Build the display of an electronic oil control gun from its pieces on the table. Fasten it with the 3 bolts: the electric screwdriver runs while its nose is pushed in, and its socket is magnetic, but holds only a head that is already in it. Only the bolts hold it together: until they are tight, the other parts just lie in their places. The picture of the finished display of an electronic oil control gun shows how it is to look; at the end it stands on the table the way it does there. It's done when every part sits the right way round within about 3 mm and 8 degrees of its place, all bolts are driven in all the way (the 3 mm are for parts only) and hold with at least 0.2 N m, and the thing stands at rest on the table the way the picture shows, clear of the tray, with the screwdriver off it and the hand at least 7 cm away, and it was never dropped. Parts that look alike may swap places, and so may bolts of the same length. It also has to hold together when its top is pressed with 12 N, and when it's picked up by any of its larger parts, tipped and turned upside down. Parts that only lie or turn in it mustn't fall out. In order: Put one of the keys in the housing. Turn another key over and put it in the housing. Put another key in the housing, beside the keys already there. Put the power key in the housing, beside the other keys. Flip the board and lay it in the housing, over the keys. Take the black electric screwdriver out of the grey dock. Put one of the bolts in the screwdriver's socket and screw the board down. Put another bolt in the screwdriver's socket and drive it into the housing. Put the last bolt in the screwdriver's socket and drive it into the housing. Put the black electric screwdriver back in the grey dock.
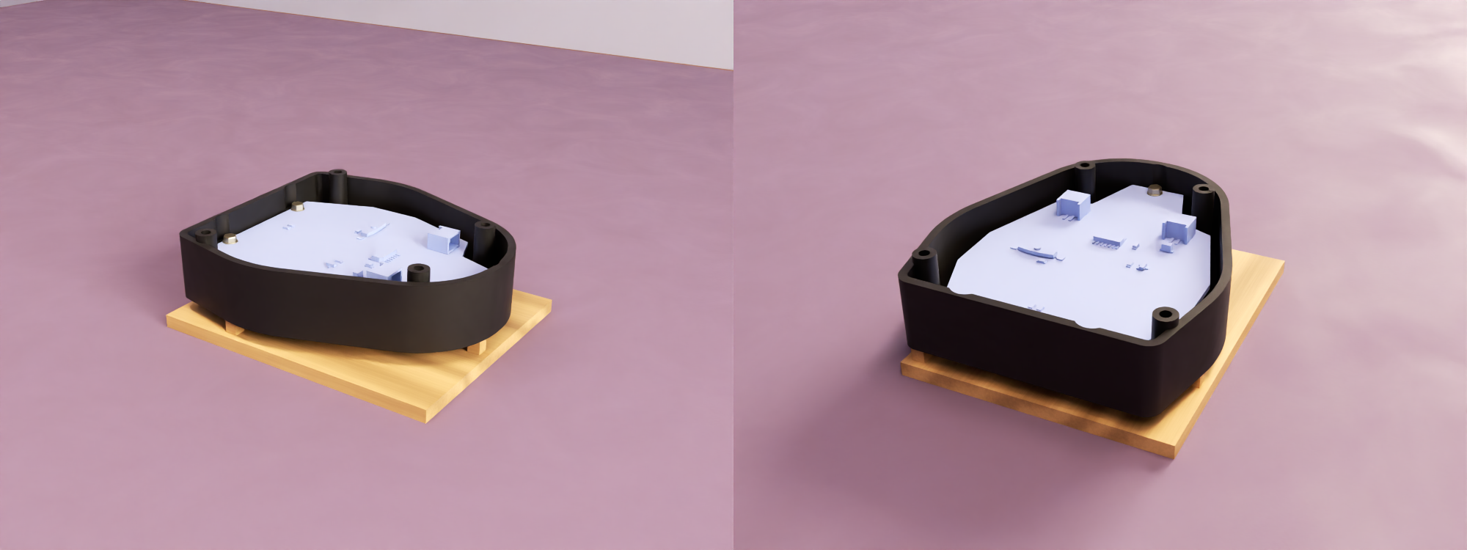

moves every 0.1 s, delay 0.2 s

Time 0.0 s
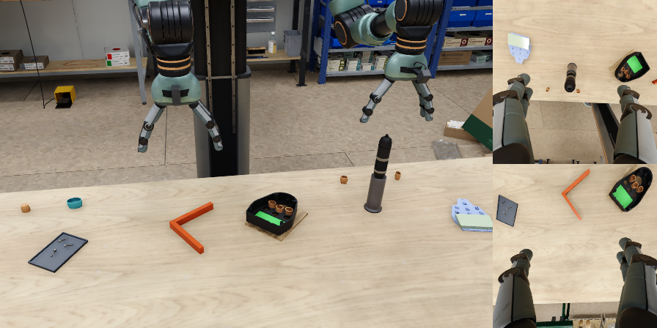C532 R465602436499600501599501514126t500425646i512574647m488574647e448563512 L584603474500600499401500486126t500575645i512426647m488426647e572572548

R499499501 L499499501
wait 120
L500497497497500499500
R498500501 L501494491493500499500t500498500i500502500m500502500
R497500501 L502491483488500498500t500490500i500510500m500510500
R496499502 L503489476484500497500t500488500i500512500m500512500
R496499501 L504488473482501497500t500489500i500511500m500511500
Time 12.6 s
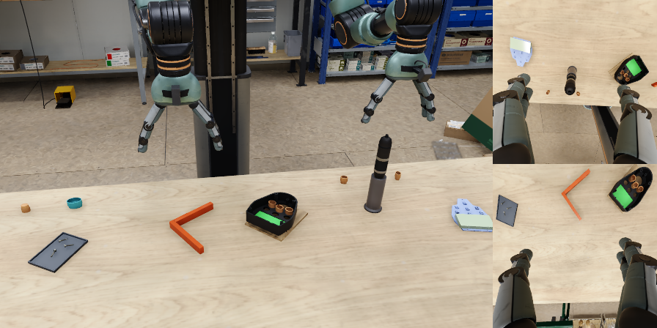C532 R465602436499600501599501514126t500425646i512574647m488574647e447563512 L584602472500600495401500486126t500575646i512426647m488426647e572572549

R496499500 L503488474482504496500t500492500i500511500m500511500
R496498500 L501490481484508495500t500494500i500511500m500511500
R495498500 L499493490488512494500t500495500i500511500m500511500
R494499500 L498495502493518492500t500494500i500511500m500511500
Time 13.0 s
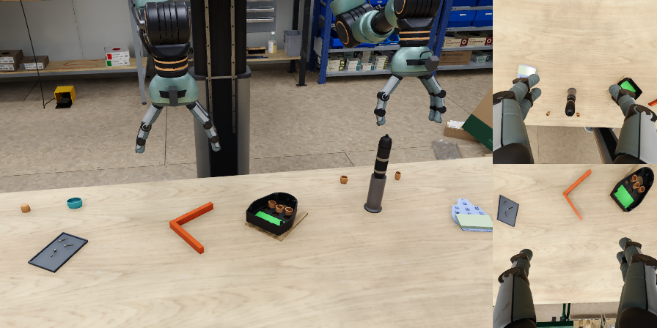C532 R464602436499600501599501514126t500425646i512574647m488574647e447563512 L586598460504595471401501489103t500561646i512441647m488441647e573572550

R494499501 L496497512497522490500t500493500i500511500m500511500
R494499501 L495498519499525489500t500492500i500511500m500511500
R494499501 L494498522501526488500t500492500i500512500m500512500
R494499500 L494498524502527487500t500491500i500512500m500512500
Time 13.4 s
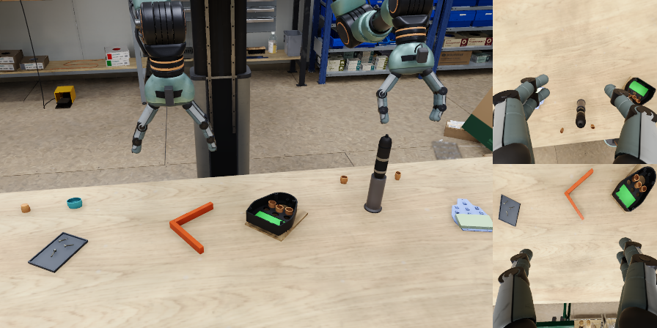C532 R462602436499600501599501514126t500425646i512574647m488574647e445563512 L585596459506591458402512513082t500554646i512454647m488454647e575574557

R494499500 L493498523502527488500t500491500i500512500m500512500
R494498500 L493499522502527488500t500491500i500512500m500512500
R493499501 L494499523502528487500t500489500i500506500m500506500
R492499501 L495499523502527488500t500488500i500506500m500506500
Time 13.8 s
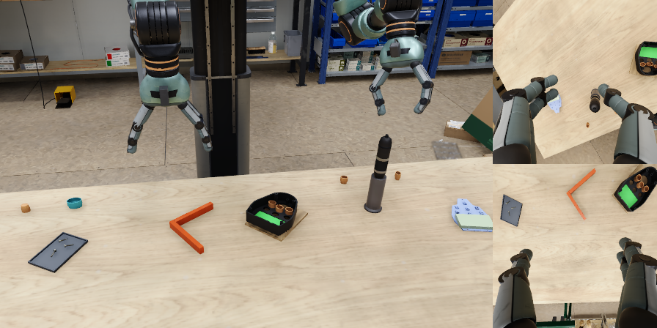C532 R460602436499600501599501514126t500425646i512574647m488574647e444564511 L583595469506590458418529550058t500543646i512468647m488468647e579574566

R492499500 L495498523502527488500t500488500
R493499500 L494498523502527488500t500498499i500503499m500503499
R493499500 L494500524502527488500t500495499i500505499m500505499
R493499500 L494502524503525489500t500495499i500505499m500505499
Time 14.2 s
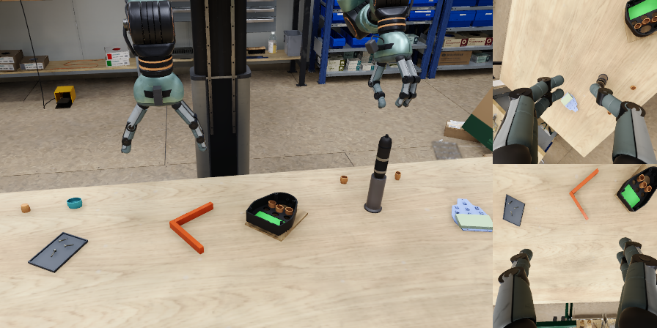C532 R457602435499600501599501514126t500425646i512574647m488574647e442564511 L581595478506590458452540578036t500530646i512476647m488476647e585572576

R493499500 L493504524503523490500t500494499i500504499m500504499
R494499500 L493508523504520492500
R494499500 L495514523506517493500t500499501i500497501m500497501
R494500500 L496519523508514496500
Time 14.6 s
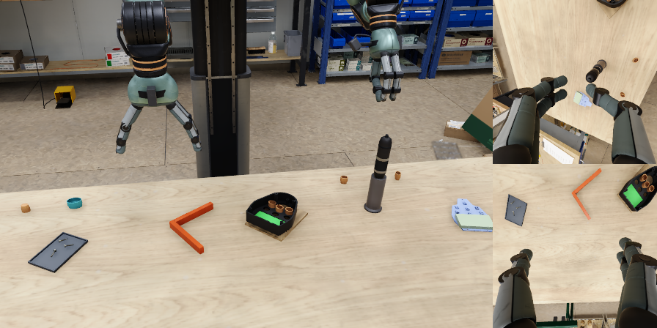C532 R455602435499600501599501514126t500425646i512574647m488574647e440564511 L578596488506591459492541591026t500525645i512481646m488481646e591567586

R495500500 L496524522509510498500
R495500501 L496531522510507499500
R495499501 L496536522511504500500
R495499501 L496539523512502501500
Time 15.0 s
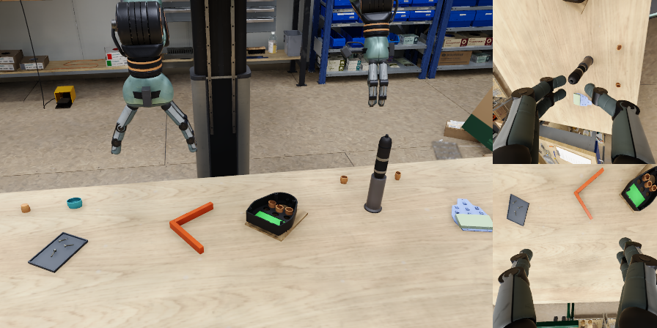C532 R453602434499600501599501514126t500425646i512574647m488574647e439564510 L577605498504595468514531594027t500524646i512479647m488479647e591566593

R496499501 L495540523513500502500
L495539522512500502500
R498499501 L496538521512500501500
R497499501 L498532518510500501500
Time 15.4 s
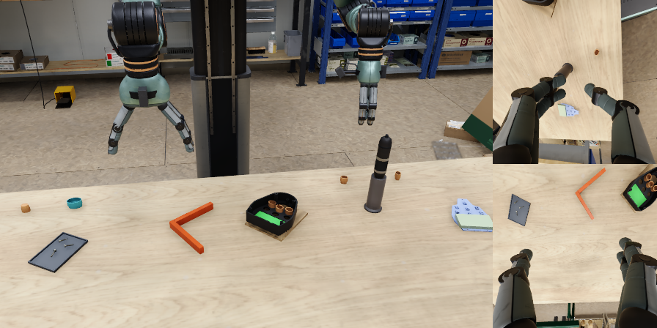C532 R451602434499600501599501514126t500425646i512574647m488574647e438565510 L575621508502599485517515597028t500524646i512479647m488479647e580573595

L498521512507500501500
R498499501 L499511508
hold
hold
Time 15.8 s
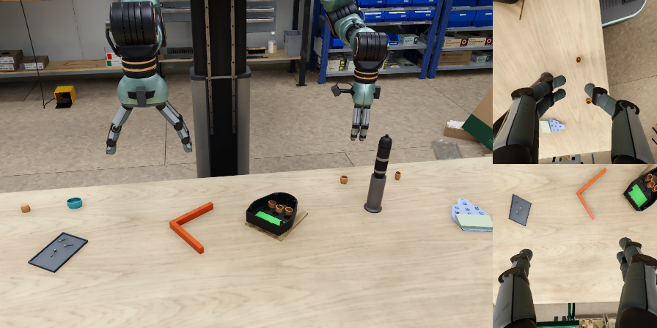C532 R450602434499600501599501514126t500425646i512574647m488574647e437565510 L574635515500600499518501598028t500524646i512479647m488479647e572577595

hold
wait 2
R499502501 L499502500
R499509501e500509499 L499509500e498511497
R499518501e500519499 L500517501e500521498
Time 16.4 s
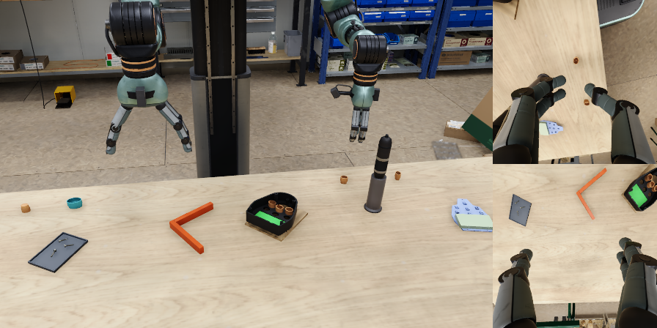C532 R450602434499600501599501514126t500425646i512574647m488574647e437565510 L574636516500600500518500598028t500524646i512479647m488479647e572577595

R499524501e500526499 L500523501e501527498
R500526501e500528499 L500527501e500530498
R500529501e500531499 L499530501500500500500e500533498
R499529501e500533498 L499529501e501535499
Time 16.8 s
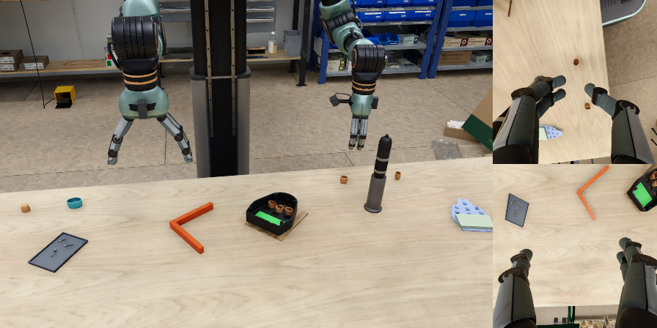C532 R450609434499600501599501514126t500425646i512574647m488574647e437572510 L574643515500600500518500598028t500524646i512479647m488479647e571584595

R499526501e500533497 L499525501e503534499
R499521501e501530496 L499520501e505532499
R500513501e501523496 L499513501e505525499
R500505501e501515496 L499506501e504517499
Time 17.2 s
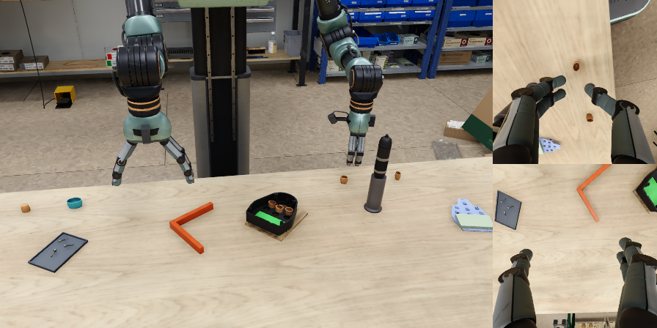C532 R450622434499600501599500514126t500425646i512574647m488574647e437582511 L574656515499600500518500598028t500524646i512479647m488479647e570595595

hold
L500499501
hold
hold
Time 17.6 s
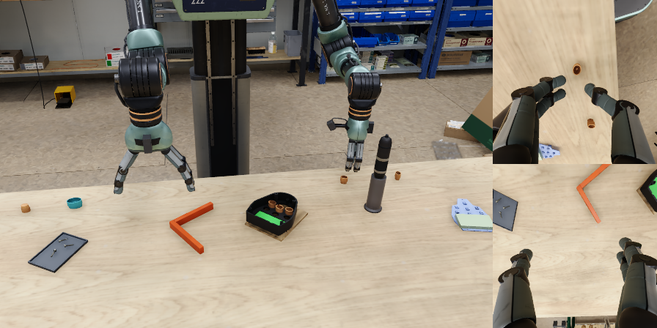C532 R450626434499600501599501514126t500425646i512574647m488574647e437589510 L574660515500600500518500598028t500524646i512479647m488479647e572602595

hold
hold
hold
hold
hold
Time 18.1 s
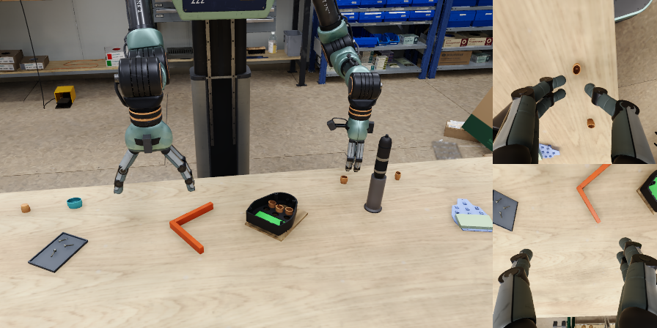C532 R450626434499600501599501514126t500425646i512574647m488574647e437589510 L574660515500600500518500598028t500524646i512479647m488479647e572601595

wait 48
L496504502500502500500
L493511504500505500500
L490516505500507500500
L490517505500508500500
L493515504500506500500
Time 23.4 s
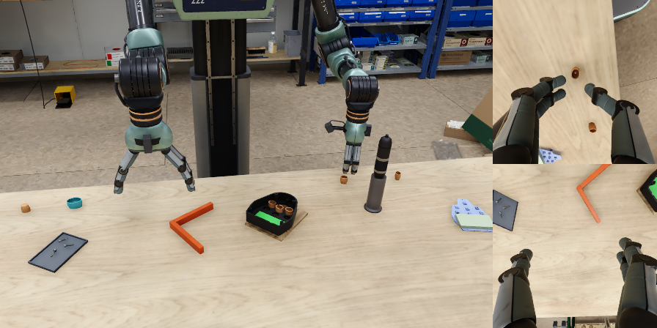C532 R450626434499600501599501514126t500425646i512574647m488574647e437589510 L573663516499600500522500598028t500524646i512479647m488479647e569602595

L497511502500503500500
L499509501
L500509501
L500506501
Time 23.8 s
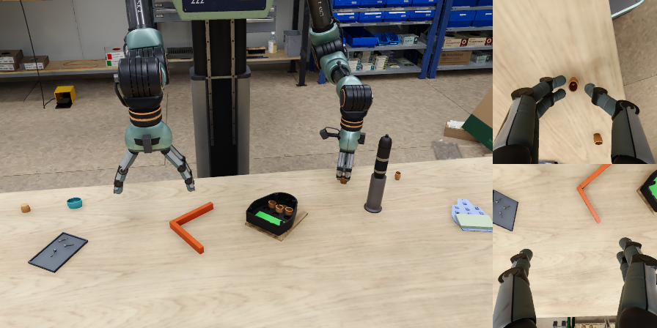C532 R450626434499600501599501514126t500425646i512574647m488574647e437589510 L570670517499600501529500596028t500524646i512479647m488479647e564604596

R499499501
hold
hold
hold
hold
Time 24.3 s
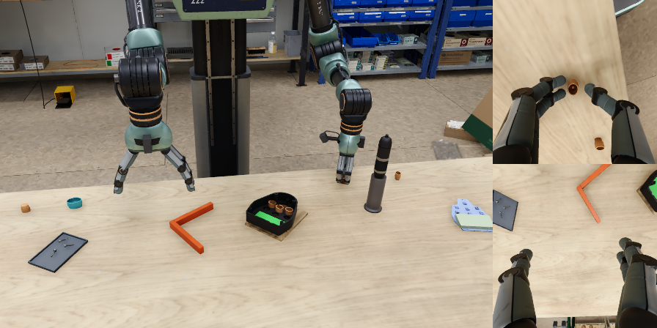C532 R450626434499600501599501514126t500425646i512574647m488574647e437589510 L570672517499600501529500596028t500524646i512479647m488479647e563604596

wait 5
Lt500496500i500503500m500503500
Lt500494500i500505500m500505500
Lt500494500i500506500m500506500
Lt500494500i500506500m500506500
Lt500495500i500506500m500506500
Lt500495498i500503499m500503499
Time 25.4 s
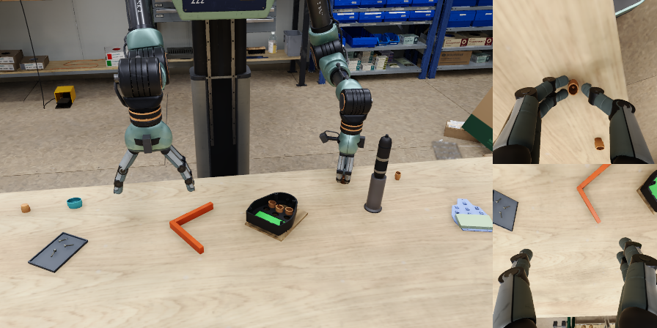C532 R450626434499600501599501514126t500425646i512574647m488574647e437589510 L570672517499600501529500596017t500518646i512483647m488483647e563604596

Lt500493497i500505498m500505498
hold
Lt500494498m500506498
Li500504499
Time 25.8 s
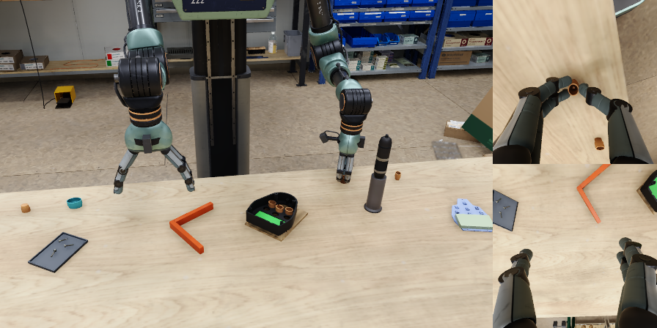C532 R450626434499600501599501514126t500425646i512574647m488574647e437589510 L570672517499600501529500596010t500514645i512488646m488486647e563604596

hold
hold
hold
hold
hold
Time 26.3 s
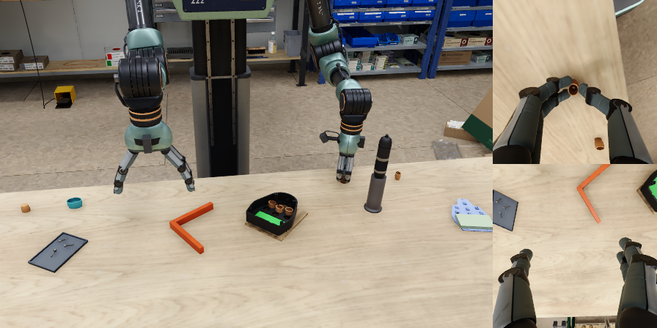C532 R450626434499600501599501514126t500425646i512574647m488574647e437589510 L570672517499600501529500596009t500513645i512488646m488486647e563604596

hold
hold
hold
hold
hold
Lm500506498
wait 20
Lt500495499
hold
Lt500495498
hold
Li500503499
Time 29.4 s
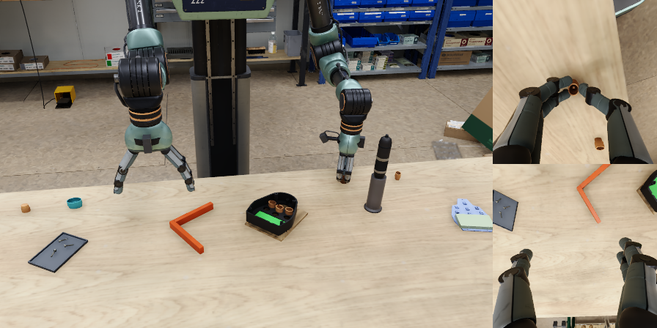C532 R450626434499600501599501514126t500425646i512574647m488574647e437589510 L570672517499600501529500596009t500514646i512488646m488486647e563604596

hold
hold
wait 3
L500493501
L500485502
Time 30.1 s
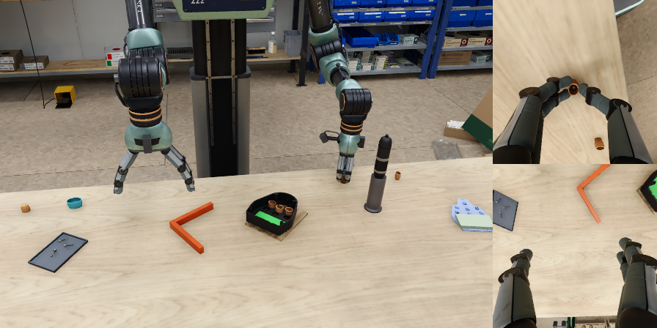C532 R450626434499600501599501514126t500425646i512574647m488574647e437589510 L570672517499600501529500596009t500514645i512488646m488486647e563604596

L500476499501502499500
L499471494503504498500
L496473484506509497500
L492479474509514495500
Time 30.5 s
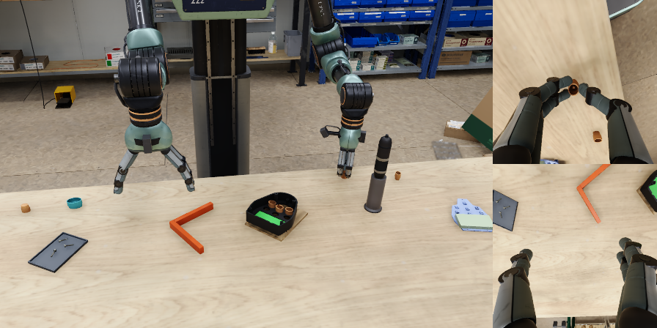C532 R450626434499600501599501514126t500425646i512574647m488574647e437589510 L570666517500600501530499595009t500514645i512488646m488486647e565604596

L491481468511516494500
L492482469512516494500
L494485476510513495500
L496489485507509496500
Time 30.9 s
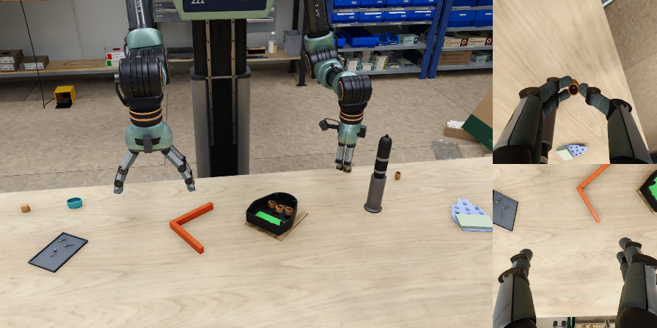C532 R450626434499600501599501514126t500425646i512574647m488574647e437589510 L568656507507599512546486588009t500513645i512488646m488486647e555608579

L499493493503505498500
hold
hold
L499500501
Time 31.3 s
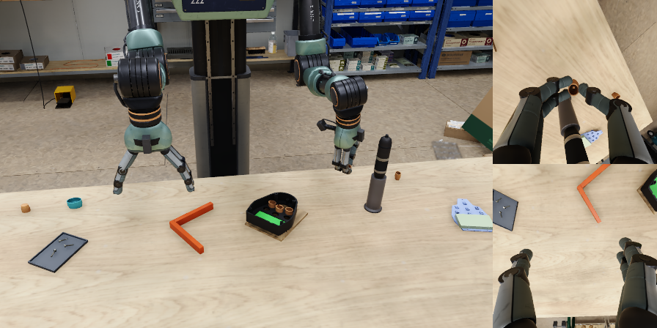C532 R450626434499600501599501514126t500425646i512574647m488574647e437589510 L567652500515596521557474578009t500513645i512488646m488486647e547608565

hold
hold
B500494500
B500483500
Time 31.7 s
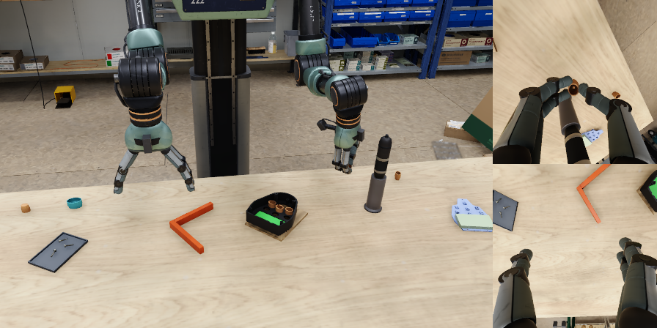C532 R450626434499600501599501514126t500425646i512574647m488574647e437589510 L567652500515597521557474578009t500513645i512488646m488486647e547608565

B500469501
B500456501
B500446500
L497498500500500499500 B500439500
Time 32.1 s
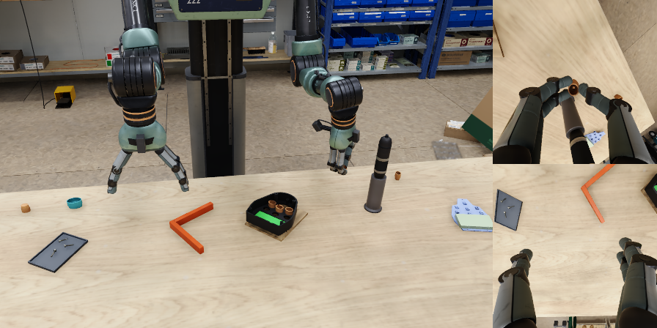C532 R445625434499600501599501514126t500425646i512574647m488574647e430589509 L562652499514597521557474578009t500513645i512488646m488486647e540608564

Lm500506497 B500439501
B500440501
B500445501
Lm500506498 B500453500
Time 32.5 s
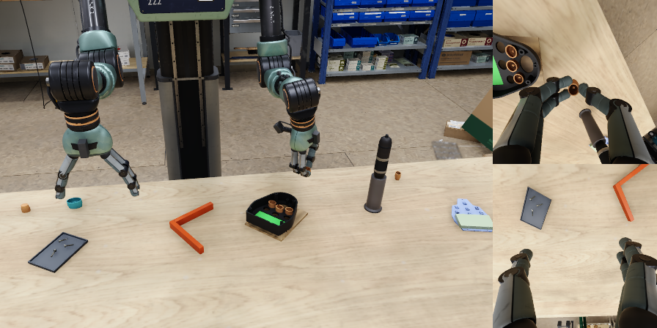C532 R419626430500600501599500514126t500425646i512574647m488574647e406589506 L535651495516596521557474578009t500513645i512488646m488487646e516608561

R501499501 Li500504498 B500465500
B500480500
hold
Li500503499
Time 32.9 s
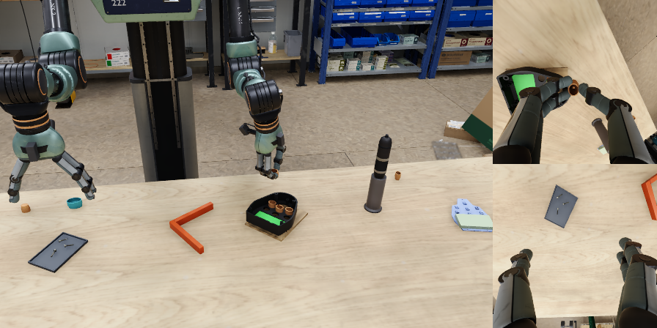C532 R398626426500600501599500514126t500425646i512574647m488574647e386589503 L515651492516596521557473578009t500514645i512488646m488487646e495608558

hold
hold
hold
hold
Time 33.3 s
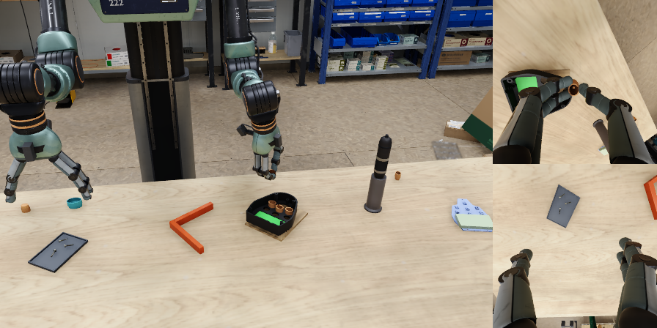C532 R399626427499600501599501514126t500425646i512574647m488574647e385589502 L515652492515597521557474578009t500514645i512489646m488487646e494608558

hold
hold
hold
hold
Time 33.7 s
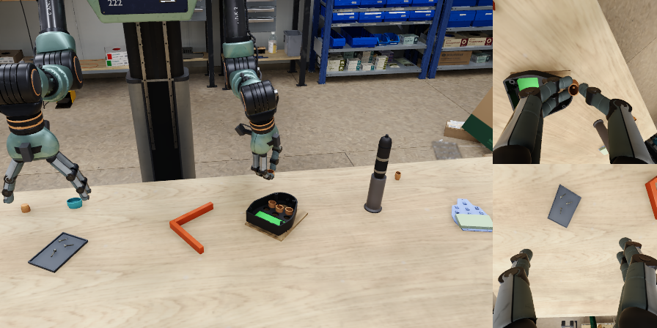C532 R397626426500600501599500514126t500425646i512574647m488574647e384589502 L514652492516596521557474578009t500514645i512489646m488487646e494608558

hold
hold
L500501494
L501504483
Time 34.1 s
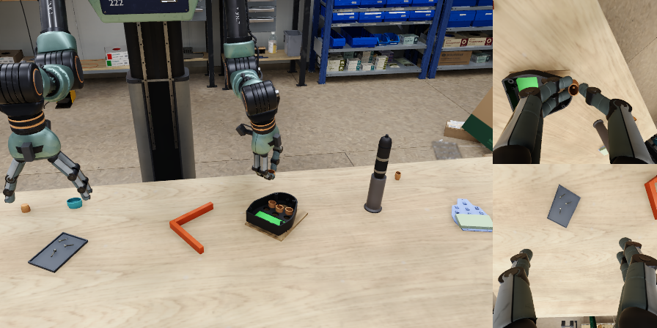C532 R398626426499600501599501514126t500425646i512574647m488574647e384589502 L514652492515597521557474578009t500514645i512489646m488487646e494608558

L502508470
L504511461
L504511462
L502508472
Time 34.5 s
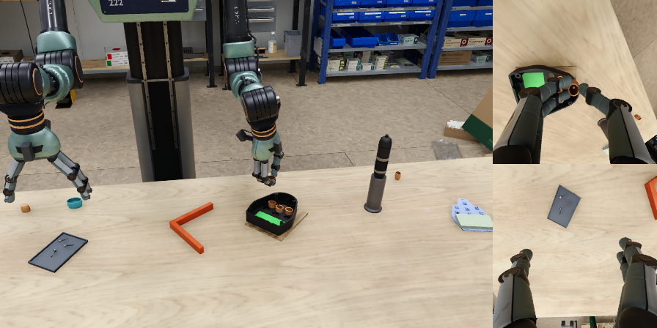C532 R398626427499600501599501514126t500425646i512574647m488574647e384589502 L515654485515596522557474578009t500514645i512489646m488487646e494606551

L500504485
L500500496
hold
L500499501
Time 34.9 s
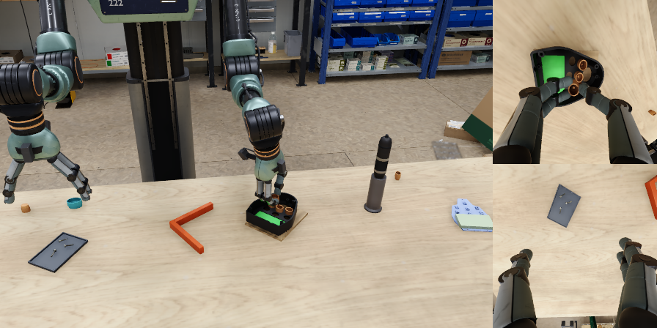C532 R398626426499600501599501514126t500425646i512574647m488574647e384589502 L516658472515596522557473578009t500514645i512489646m488487646e495602538

hold
hold
hold
hold
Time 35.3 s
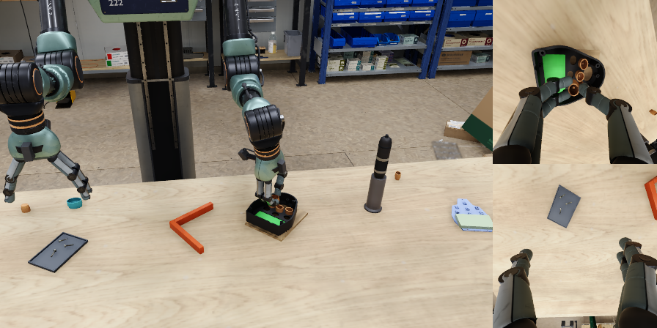C532 R398626426499600501599501514126t500425646i512574647m488574647e384589503 L516658472515596521557474578009t500514645i512489646m488487646e495602538

hold
hold
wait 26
L500500501500501500500
L499507502501505500500
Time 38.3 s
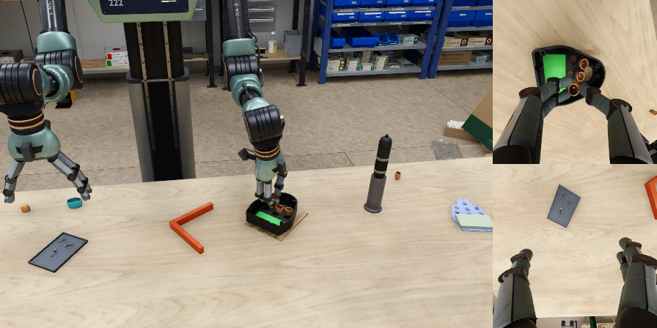C532 R398626426499600501599501514126t500425646i512574647m488574647e384589502 L516658472515596521557474578009t500514645i512489646m488487646e495602538

L498515503502508501500
L499519502501507501500
L501517501500504500500
L501512501
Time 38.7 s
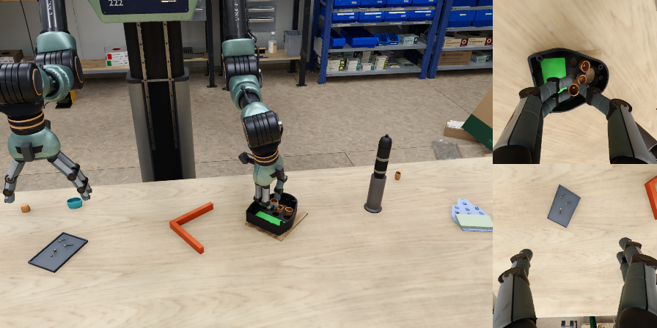C532 R398626426499600501599501514126t500425646i512574647m488574647e384589502 L516663472516596522563473573009t500514645i512489646m488487646e494602538

L501508502
hold
hold
L499499501
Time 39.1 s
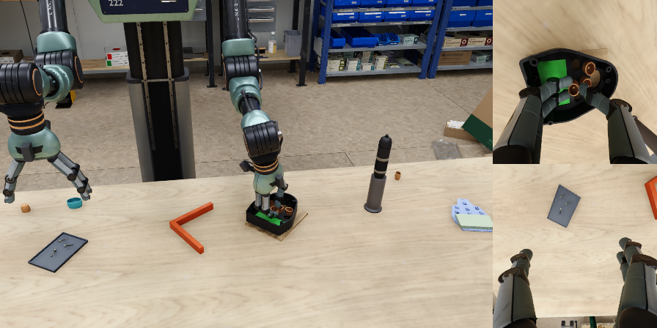C532 R398626426499600501599501514126t500425646i512574647m488574647e384589502 L516668472517596522564473572009t500514645i512489646m488487646e494602538

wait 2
Lt500494498i500502499
Lm500505498
hold
Li500503499
